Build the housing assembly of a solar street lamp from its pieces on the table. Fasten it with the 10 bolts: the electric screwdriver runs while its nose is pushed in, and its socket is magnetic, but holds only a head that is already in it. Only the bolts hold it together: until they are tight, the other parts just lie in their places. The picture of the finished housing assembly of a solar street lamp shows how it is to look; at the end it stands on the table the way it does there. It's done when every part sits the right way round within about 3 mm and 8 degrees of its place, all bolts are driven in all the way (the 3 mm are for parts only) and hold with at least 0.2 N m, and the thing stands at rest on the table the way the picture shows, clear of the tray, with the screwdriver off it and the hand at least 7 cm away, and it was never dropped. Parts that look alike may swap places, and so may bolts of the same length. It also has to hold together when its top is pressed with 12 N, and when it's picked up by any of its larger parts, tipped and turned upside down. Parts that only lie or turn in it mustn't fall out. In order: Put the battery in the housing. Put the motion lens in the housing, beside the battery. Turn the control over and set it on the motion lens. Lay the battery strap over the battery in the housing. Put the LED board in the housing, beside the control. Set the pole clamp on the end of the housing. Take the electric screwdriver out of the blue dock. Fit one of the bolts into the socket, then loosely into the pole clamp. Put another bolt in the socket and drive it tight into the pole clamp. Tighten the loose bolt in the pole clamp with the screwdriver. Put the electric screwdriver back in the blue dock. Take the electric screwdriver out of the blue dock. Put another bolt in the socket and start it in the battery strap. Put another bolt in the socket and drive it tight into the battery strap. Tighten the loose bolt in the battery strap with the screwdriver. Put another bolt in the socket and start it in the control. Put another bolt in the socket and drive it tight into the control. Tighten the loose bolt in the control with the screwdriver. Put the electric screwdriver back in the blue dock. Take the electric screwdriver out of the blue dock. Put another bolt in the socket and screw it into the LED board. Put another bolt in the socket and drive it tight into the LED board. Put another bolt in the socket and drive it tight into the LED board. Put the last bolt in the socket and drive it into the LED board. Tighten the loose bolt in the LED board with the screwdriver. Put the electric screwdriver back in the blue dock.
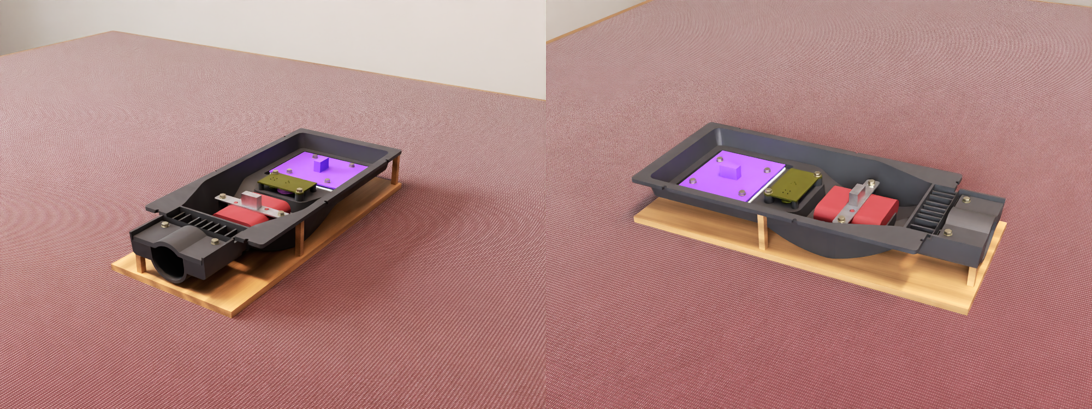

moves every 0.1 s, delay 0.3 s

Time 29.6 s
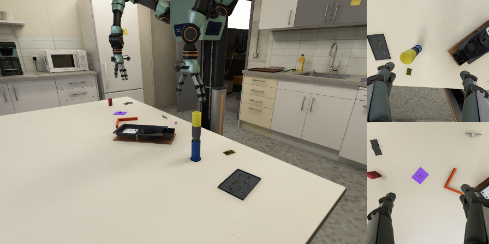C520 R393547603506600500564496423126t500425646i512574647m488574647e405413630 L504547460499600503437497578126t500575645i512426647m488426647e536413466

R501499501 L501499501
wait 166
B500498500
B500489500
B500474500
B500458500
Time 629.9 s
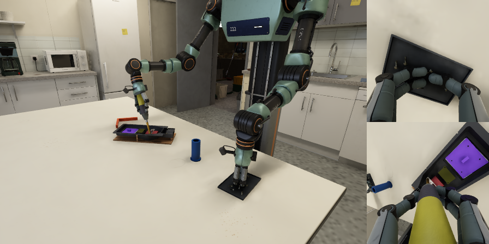C520 R448577501519592467441538571028t500478645i512523646m488522646e503517562 L550615405500600503538497593001t500509629i512492630m488491630e607526452

L503496501t500494496i500506497m500505497
L502492501t500490493i500509495m500508495
L501488501t500491494i500508496m500507496
L501486500m500506497
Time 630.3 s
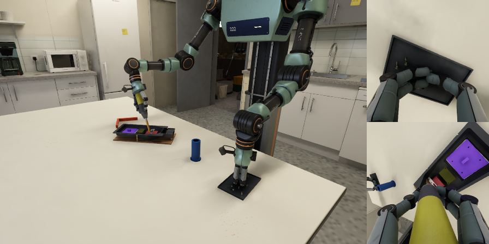C520 R447575502521591464441541570028t500478645i512523646m488522646e502516564 L550615405500600503538497593000t500506630i512495631m488494630e607526452

L502487501t500492495
hold
Lt500493495i500507496m500504498
L501499500t500494496i500506497
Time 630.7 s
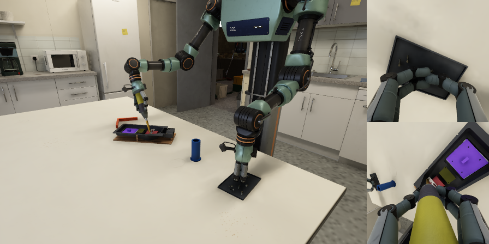C520 R447575502521591464441541570028t500478645i512523646m488522646e502516564 L550611405500600503538497593000t500504629i512496630m488497629e609527453

hold
Lm500503498
hold
hold
hold
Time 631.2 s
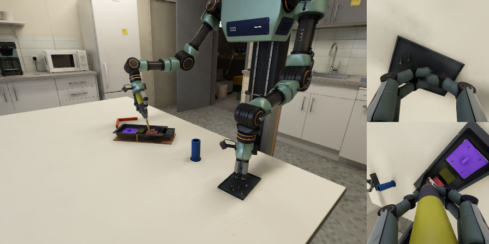C520 R447575502521591464441541570028t500478645i512523646m488522646e502516564 L550609405501600503538497593000t500504629i512496630m488497629e609527453

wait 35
R502494498502500502500 L499491501
R505488495505500504500 L496481502501500501500
R510483489507500506500 L485482508504498506500
R513479483508500506500 L473493515508495511500
R516481475 L464499519510493514500
R517485467500500500500 L462499520511492515500
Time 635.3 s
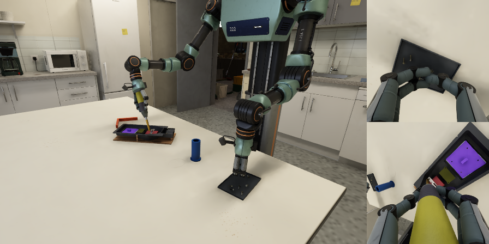C520 R448573501518593469440535572028t500478645i512523646m488523646e503517563 L548604406499600504538497593000t500504629i512496630m488497629e610527454

R518490462496500496500 L462496520511492515500
R518491460494500494500 L463494519511491515500
R520491459492499494500 L463492518512490515500
R519492461492500494500 L466491517512490514500
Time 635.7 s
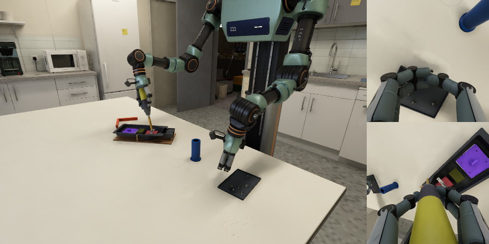C520 R454567490515595473439530573028t500478645i512523646m488522646e507519555 L533603414480597517530490595000t500504629i512496630m488497629e606527454

R519493461492500494500 L466488515512490513500
R520493461492500493500 L466486514512490513500
R521493460492500494500 L466485512512490512500
R520492461492500494500 L468486511513489511500
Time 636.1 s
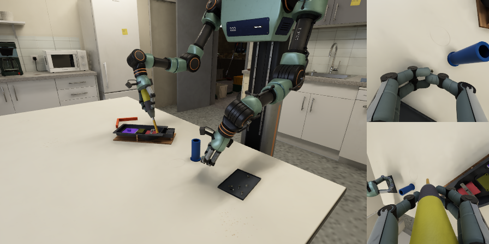C520 R461564472523590463442543569028t500478645i512523646m488522646e509518544 L517600422459587528519478596000t500504629i512496630m488497629e603526454

R518492464493500495500t500523490 L470485509512489511500
R517494467494500495500 L472484508512489510500
R515498473495500496500 L475488507510491508500
R512503482497500498500 L480496505506494506500
